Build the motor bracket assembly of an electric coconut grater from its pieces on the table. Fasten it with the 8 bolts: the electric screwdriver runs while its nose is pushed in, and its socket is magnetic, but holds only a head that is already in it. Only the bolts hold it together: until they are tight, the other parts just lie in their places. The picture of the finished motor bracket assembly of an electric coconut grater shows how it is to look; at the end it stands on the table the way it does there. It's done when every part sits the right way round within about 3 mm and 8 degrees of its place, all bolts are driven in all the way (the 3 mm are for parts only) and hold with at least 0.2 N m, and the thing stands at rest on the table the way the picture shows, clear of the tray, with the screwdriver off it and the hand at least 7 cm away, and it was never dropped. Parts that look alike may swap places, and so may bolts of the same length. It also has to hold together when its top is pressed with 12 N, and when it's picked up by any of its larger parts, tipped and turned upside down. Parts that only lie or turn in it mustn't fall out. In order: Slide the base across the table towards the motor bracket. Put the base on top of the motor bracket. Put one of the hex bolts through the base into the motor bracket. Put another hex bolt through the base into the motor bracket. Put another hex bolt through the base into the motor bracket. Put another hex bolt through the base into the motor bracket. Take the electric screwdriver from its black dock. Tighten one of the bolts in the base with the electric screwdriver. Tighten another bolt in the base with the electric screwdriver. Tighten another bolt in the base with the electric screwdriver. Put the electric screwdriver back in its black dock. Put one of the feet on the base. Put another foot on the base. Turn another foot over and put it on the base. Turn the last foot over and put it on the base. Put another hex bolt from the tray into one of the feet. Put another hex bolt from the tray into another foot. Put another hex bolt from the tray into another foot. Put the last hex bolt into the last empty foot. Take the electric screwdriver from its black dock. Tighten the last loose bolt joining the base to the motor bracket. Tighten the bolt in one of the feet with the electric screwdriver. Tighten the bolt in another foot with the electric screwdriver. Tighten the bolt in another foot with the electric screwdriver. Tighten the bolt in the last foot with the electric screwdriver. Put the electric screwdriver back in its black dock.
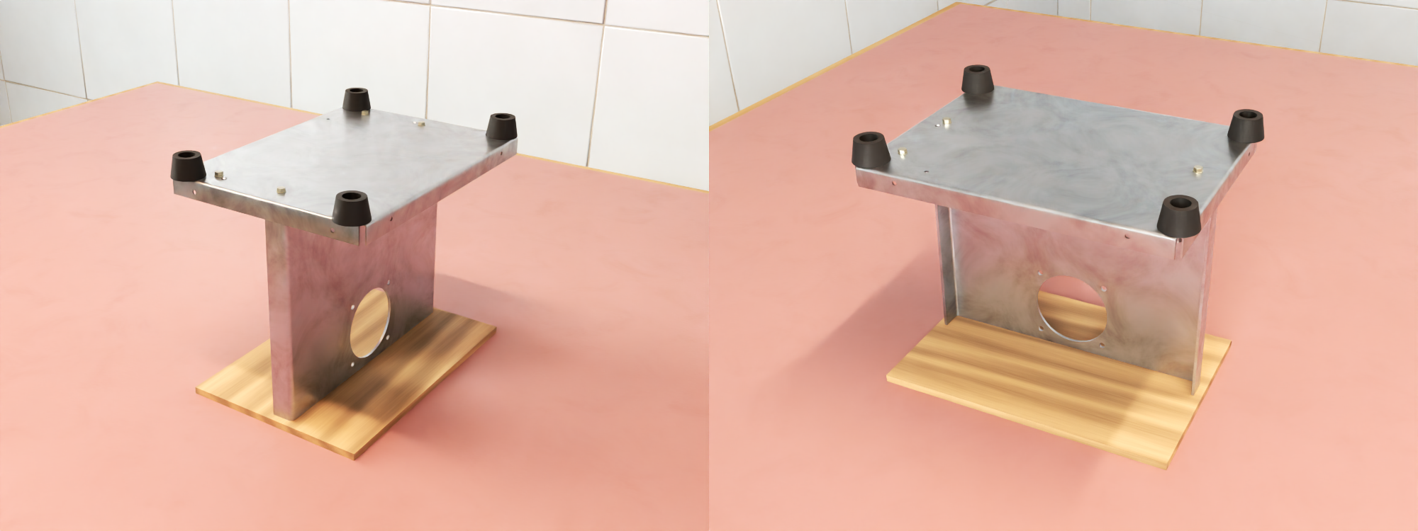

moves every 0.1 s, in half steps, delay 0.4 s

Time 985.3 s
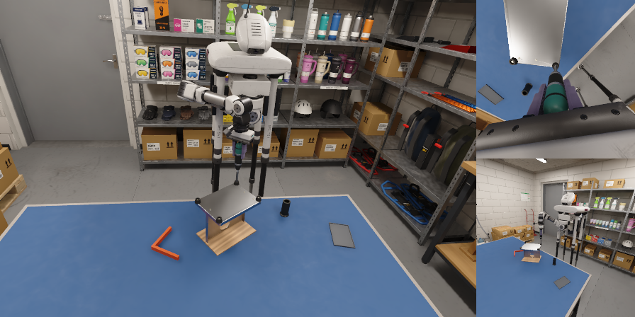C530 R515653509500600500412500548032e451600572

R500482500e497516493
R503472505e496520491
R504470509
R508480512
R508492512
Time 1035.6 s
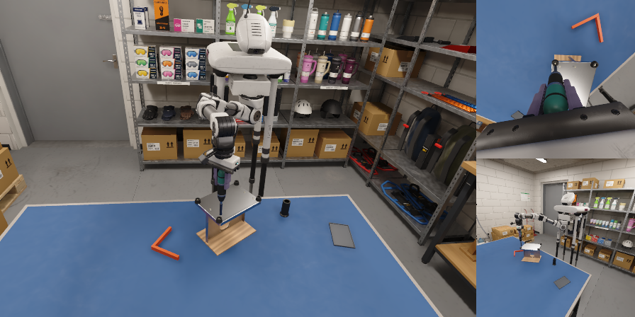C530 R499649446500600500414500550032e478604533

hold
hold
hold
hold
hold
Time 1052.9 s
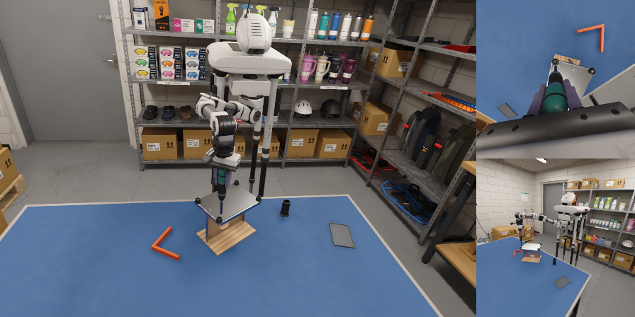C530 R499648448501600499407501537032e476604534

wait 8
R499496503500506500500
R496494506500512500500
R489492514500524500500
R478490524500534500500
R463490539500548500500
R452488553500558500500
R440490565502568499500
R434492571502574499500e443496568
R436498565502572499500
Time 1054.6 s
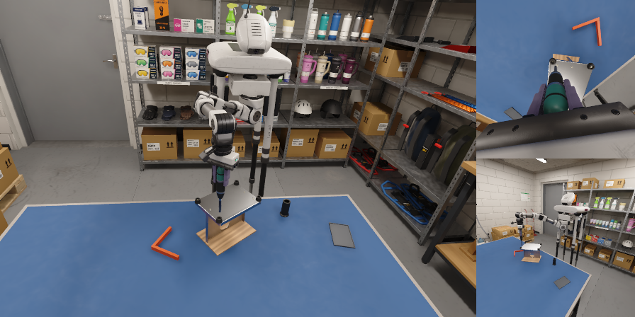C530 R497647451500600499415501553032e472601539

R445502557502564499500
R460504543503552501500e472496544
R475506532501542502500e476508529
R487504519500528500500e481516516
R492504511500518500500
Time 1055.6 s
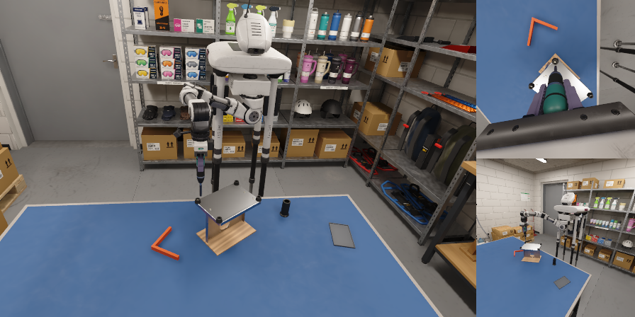C530 R477648473500600500487500599032e456600560

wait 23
R498500501500504500500
R496504500500510500500
R493508499500518500500
R491510500500522500500
R489510501500524500500
R489508501500522500500e496508500
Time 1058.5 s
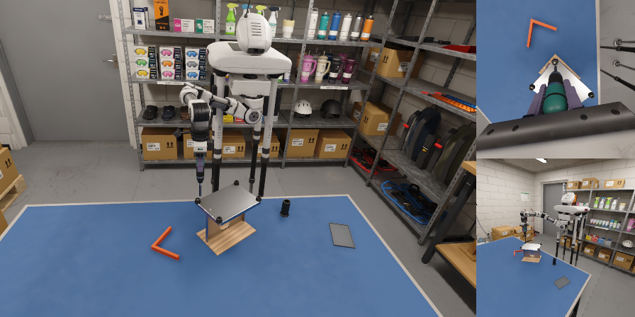C530 R476648473500600500490500599032e456600560

R493510499500516500500
R497510499500508500500
R500506500500504500500
hold
R500498500
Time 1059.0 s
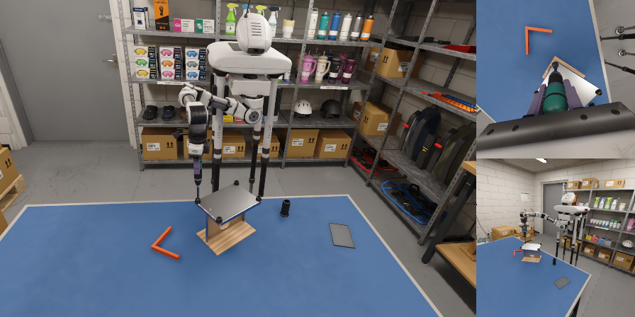C530 R474651473500600500508500600032e455602560

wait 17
R499500498
hold
hold
R500498500
hold
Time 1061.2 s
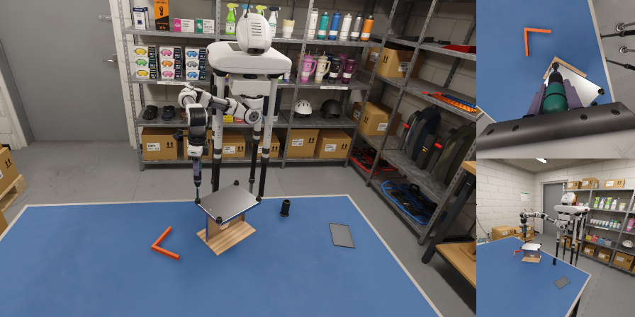C530 R474652473500600500509500600032e455602560

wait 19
R500500500
hold
hold
R501502502
hold
hold
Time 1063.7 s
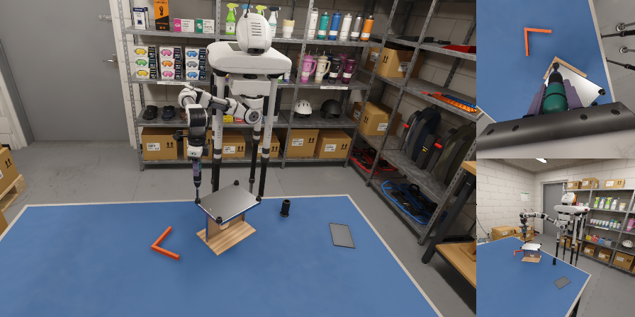C530 R474653472500600500509500600032e455602560

R499500503
R500500504
hold
R500498500
hold
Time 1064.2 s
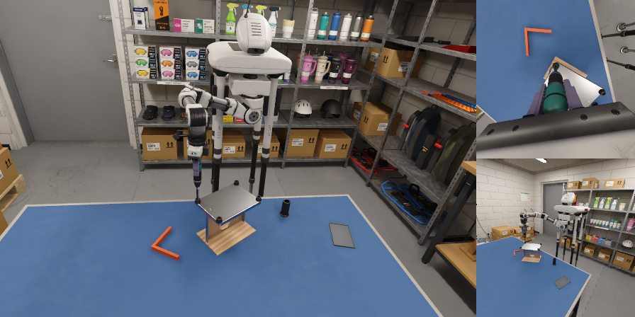C530 R474653473500600499509501600032e455602560

R501500497
R502502499
hold
R500502500
hold
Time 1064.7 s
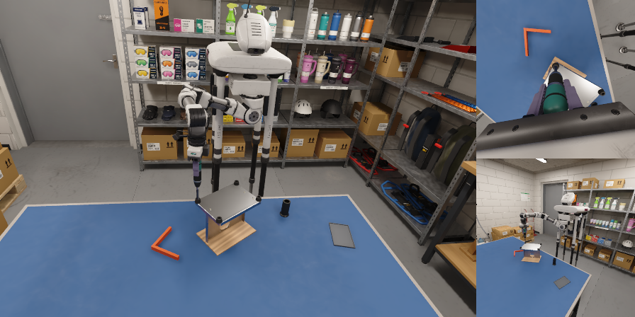C530 R474653473500600500509500600032e455603560

hold
hold
Re509478505
hold
hold
hold
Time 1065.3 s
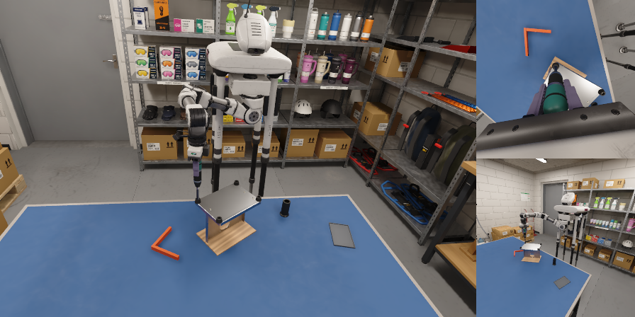C530 R474653473500600500509500600032e455603560

R499502498
R499500498
hold
R501500497
R502500499
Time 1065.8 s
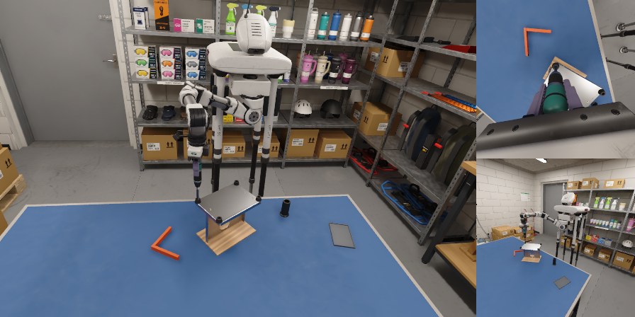C530 R474653473500600500510500600032e456600561

hold
R502498504
hold
R499500503
hold
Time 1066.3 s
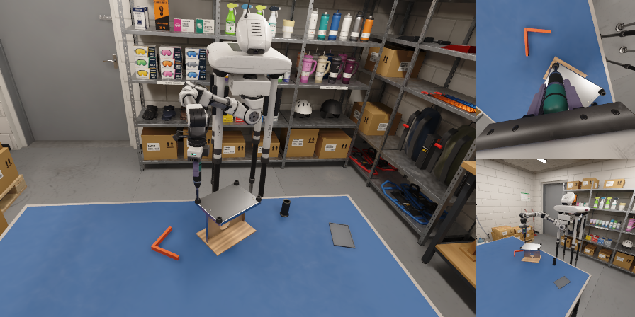C530 R474653472499600500509500600032e456600561

R498500501
R497500499
R499500498
hold
R502500499
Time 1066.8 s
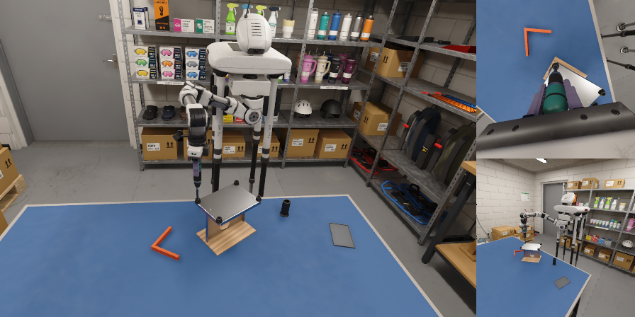C530 R474653473500600499509501600032e456600561

hold
R501500502
hold
hold
hold
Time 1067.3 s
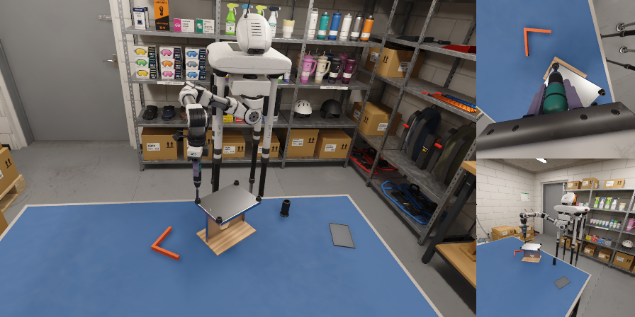C530 R474653473500600500509500600032e456600561

hold
hold
Re509480500
hold
hold
hold
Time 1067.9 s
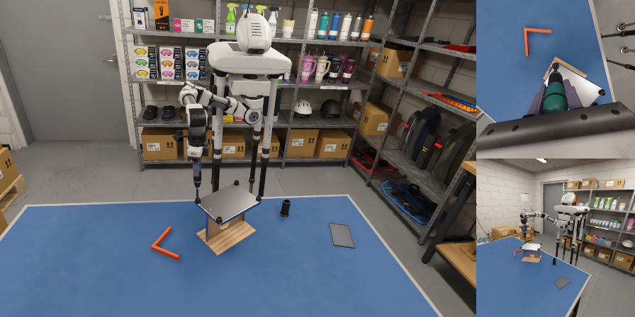C530 R474653473500600500509501600032e456600561

R500502500
R500506500
R500508500
R500510500
hold
R500510500
R500510500
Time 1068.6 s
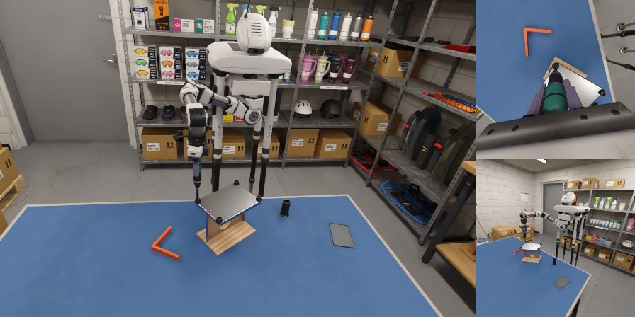C530 R474653473500600500509501600032e457597561

R500510500
R500510500
hold
R500510500
R500512500
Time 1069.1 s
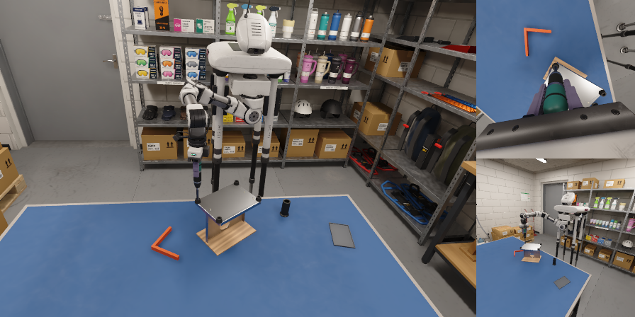C530 R474654473499600499509501600032e457598561

hold
hold
hold
hold
hold
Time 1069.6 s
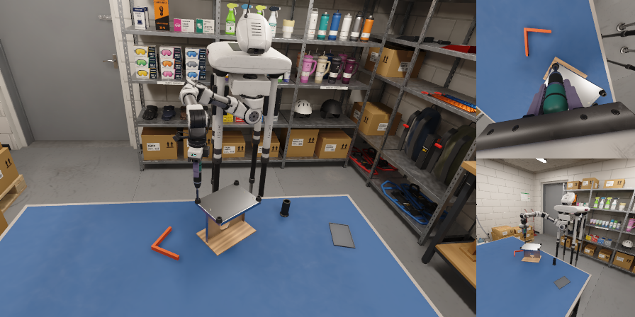C530 R474654473499600499509501600032e457598561

hold
hold
Re505488502
hold
hold
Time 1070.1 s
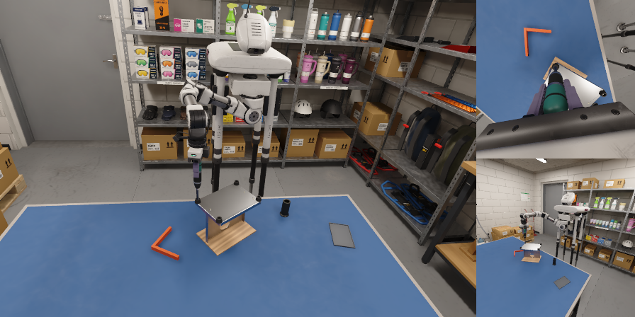C530 R474655473499600499509501600032e457598561

hold
hold
R500510500
R500512500
hold
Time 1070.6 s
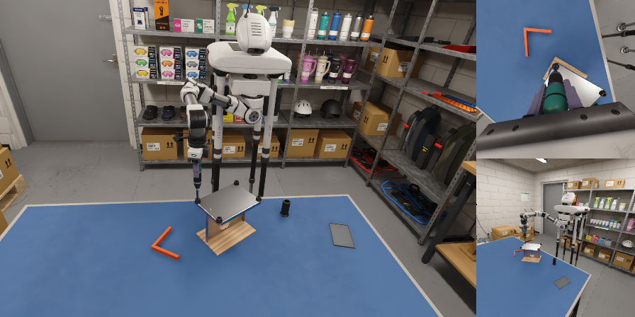C530 R474655473499600499509501600032e458596561

hold
hold
R500510500
R500512500
hold
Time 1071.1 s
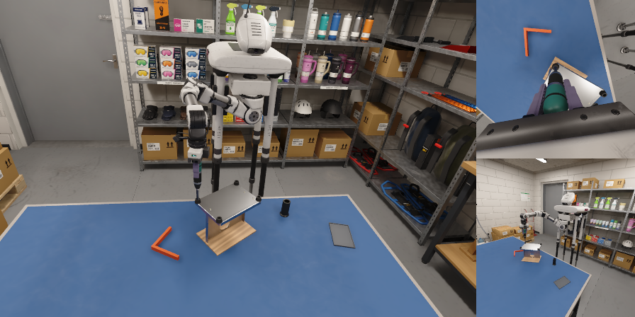C530 R474655473499600499509501600032e458596561

hold
hold
hold
R500512500
hold
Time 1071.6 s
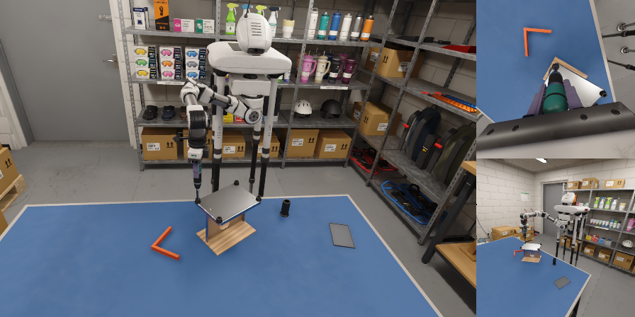C530 R474655473499600499509501600032e458596561

hold
hold
hold
R500512500
hold
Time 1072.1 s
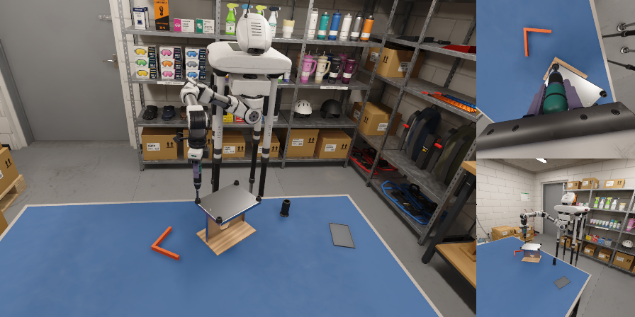C530 R474655473499600499509501600032e458596561

hold
hold
Re504490500
hold
hold
hold
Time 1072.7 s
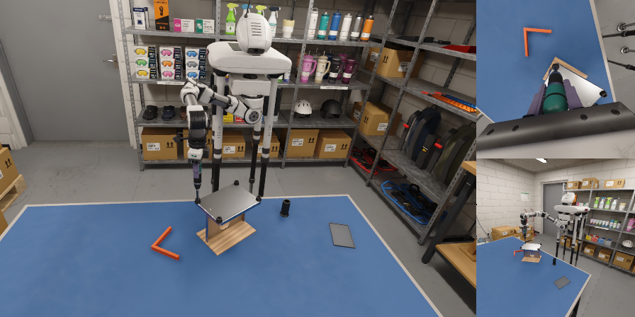C530 R474655473499600499509501600032e458596561

hold
hold
hold
hold
hold
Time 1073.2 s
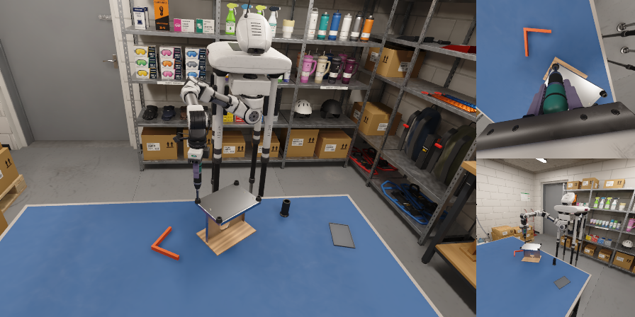C530 R474655473499600499509501600032e458594561

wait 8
R502500499e496510500
R502482499e493516499
R504470498501494497500e490520498
R507464501501488497500e489522496
R514468507499474498500
R520480510500462500500
R534486515500446500500
R552486522500436500500
R569486530500428500500
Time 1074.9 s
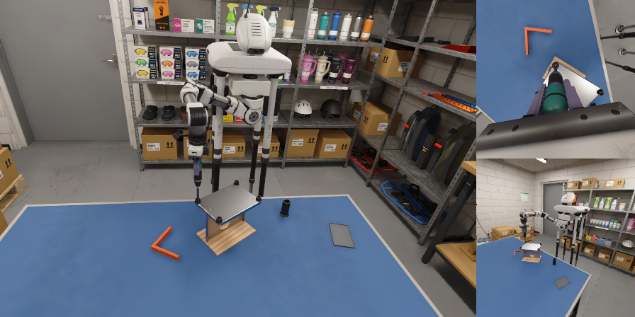C530 R475650473500600500504500600032e457598561

R580486535500424500500e496506502
R588490538500420500500
R592492541502420499500
R596494539502420499500
R598494536502422499500
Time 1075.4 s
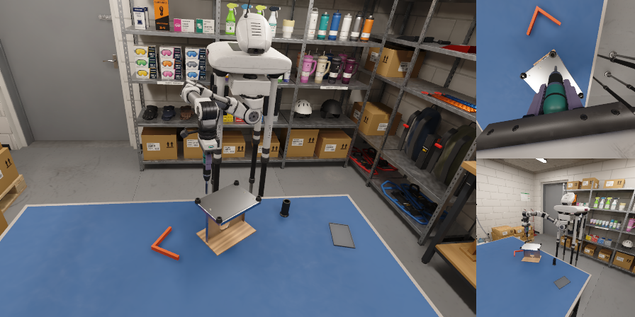C530 R487647478500600500454500589032e456598562

R598496536500422500500
R599496538500422500500
R599500542500420500500
R601504541502420499500
R603508540502422499500
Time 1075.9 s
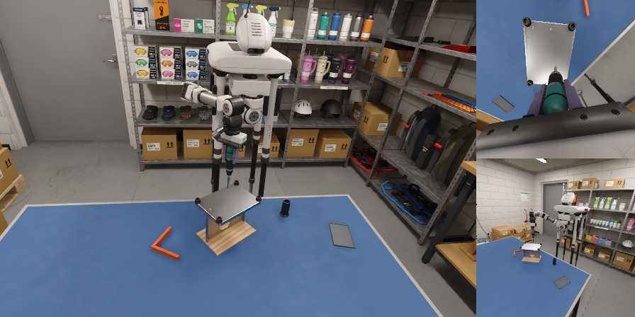C530 R510645487499600500408499539032e458600558

R604510538502422499500
R601514541499422498500
R597518543499420498500e541508450
R593528543500420500500
R592536541502422499500
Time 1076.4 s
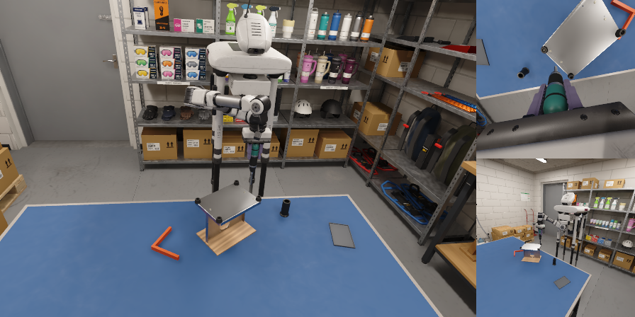C530 R535646497499600500404499471032e464603546

R591548539502422499500
R589556536500422500500
R580568529500426500500
R564576523500432500500
R545578516501444497500
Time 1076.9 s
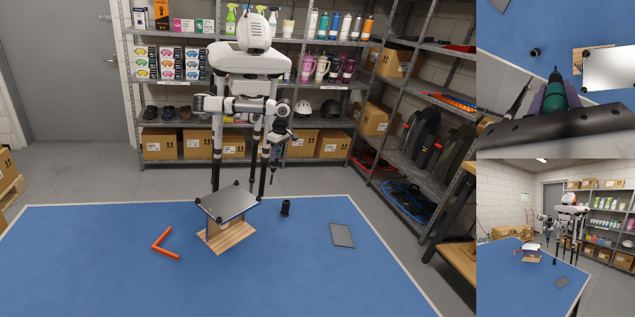C530 R559653507499600500445500417032e476608533

R529574511501454497500
R516558506500468500500
R506540504500480500500
R501520502500490500500
hold
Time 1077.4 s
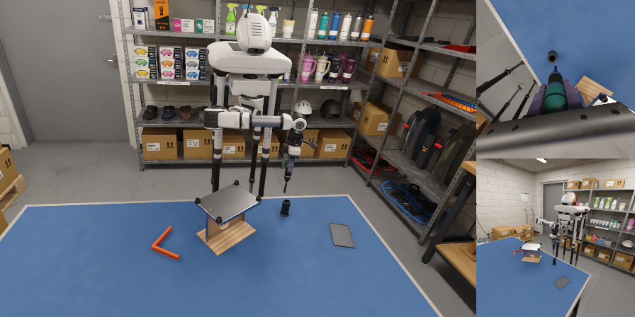C530 R576672513500600500500500400032e487619522

hold
hold
hold
hold
hold
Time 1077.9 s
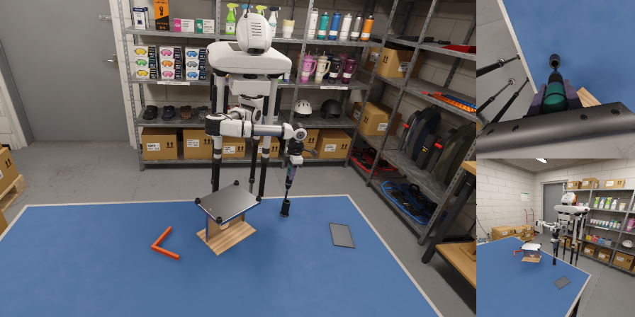C530 R577679514500600500513500401032e488622521

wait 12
R505502502
R512508503
R515522504
R509542500
R504558498
R500566500
R501560502
R501548502
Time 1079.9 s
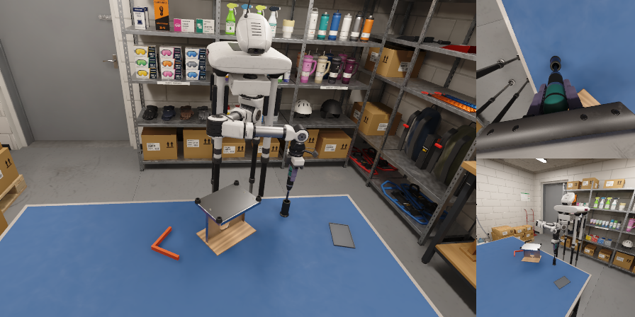C530 R580684514500600500513500401032e490624520

R500534500
R500524500
R500516500
R500506500
hold
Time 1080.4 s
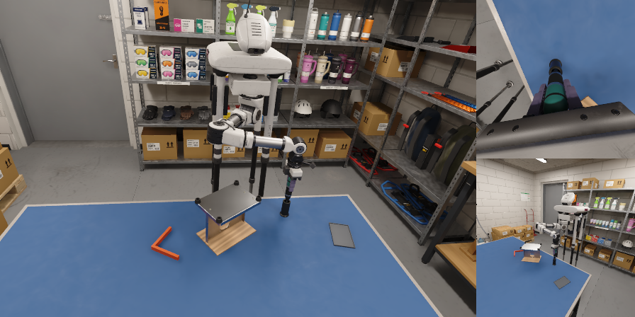C530 R580698514500600500513500401032e490631519

hold
R500498500
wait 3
R498500501
R498502501
R498504501
R500502500
R500502500
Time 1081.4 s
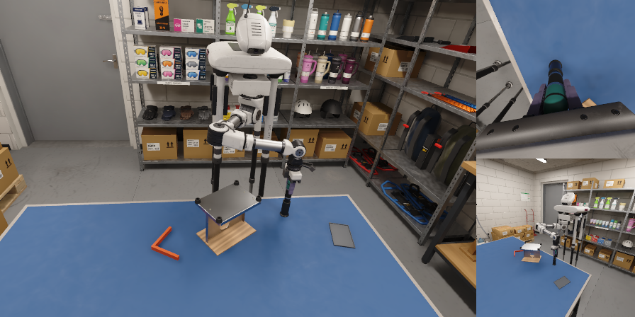C530 R580700514500600500513500401032e490632519

R500502500
R500502500
R500502500
R500502500
hold
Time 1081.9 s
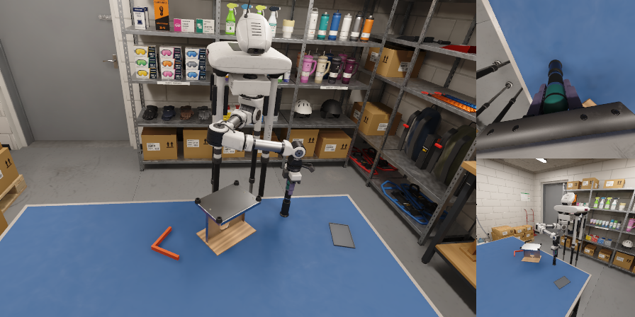C530 R580702514500600500513500401032e490633519

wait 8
Re506466499
R500504500500500500524
hold
hold
hold
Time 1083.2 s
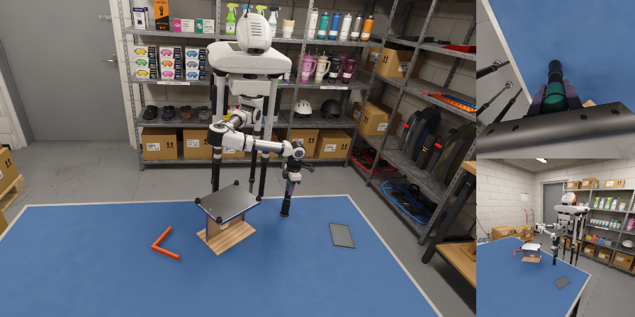C530 R580702514500600500513500401032e491631519

hold
hold
hold
hold
hold
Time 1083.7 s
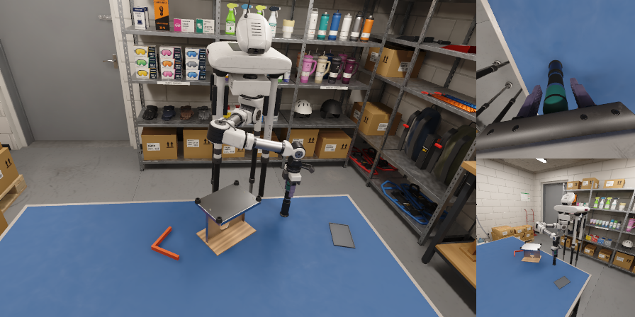C530 R580702514500600500513500401056e491629519

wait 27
R500498500
R502488499
R501474497
R500450500
R501430502
R501416502
R502414504
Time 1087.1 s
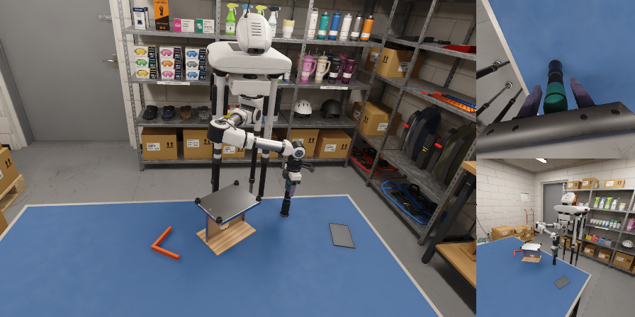C530 R580700514500600500513500401056e491627519

R501432502
R500456500
R499480498
hold
hold
